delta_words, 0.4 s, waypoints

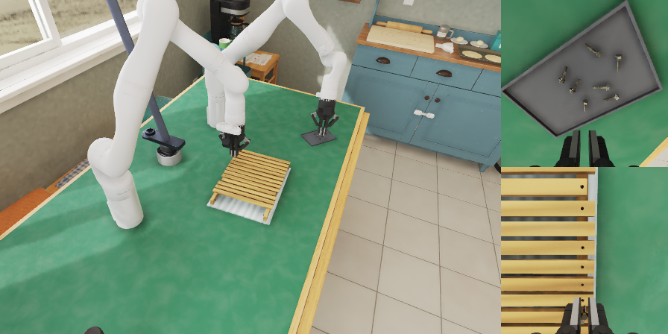R -23 793 956, 0 100 0, -94 0 33, 6. L 379 825 1177, -3 94 -34, 99 -1 -11, 8. Camera 889, 4 67 74, 100 -5 0

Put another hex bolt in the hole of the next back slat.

R right 0 open 1 L right 2 down 9 away 1 ccw 2 open 1
